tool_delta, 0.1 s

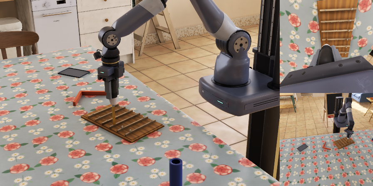R -126 624 1445, -1 100 0, 52 1 85, 36. Base. Camera 773, -1 40 92, 100 3 0

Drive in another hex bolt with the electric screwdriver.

R500507504505500500464 B500500500
